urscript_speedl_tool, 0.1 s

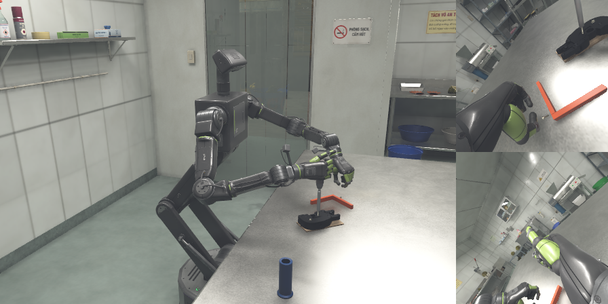R 382 490 1443, 60 -3 80, 80 -5 -60, 0, tips 65 95 80, 22 47 76, 5 45 76, -12 44 75, -29 47 75. L 507 689 1633, 2 100 -3, -44 4 90, 4, tips 17 -34 106, 18 -61 108, 6 -44 74, -10 -40 66, -22 -39 60. Base. Camera 749, -1 30 95, 100 2 0

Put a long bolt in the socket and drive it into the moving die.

speedl(in_tool([-0.001, 0.000, 0.013, 0.00, 0.00, 0.00]), a=5) # right
rq_move(255) # right
set_thumb([0.000, 0.000, 0.000]) # right
set_index([0.000, 0.000, 0.000]) # right
set_middle([0.000, 0.000, 0.000]) # right
set_ring([0.000, 0.000, 0.000]) # right
set_little([0.000, 0.000, 0.000]) # right
speedl(in_tool([0.000, 0.000, 0.000, 0.00, 0.00, 0.00]), a=5) # left
rq_move(246) # left
set_thumb([0.000, 0.000, 0.000]) # left
set_index([0.000, 0.000, 0.000]) # left
set_middle([0.000, 0.000, 0.000]) # left
set_ring([0.000, 0.000, 0.000]) # left
set_little([0.000, 0.000, 0.000]) # left
set_base([0.000, 0.000, 0.00])
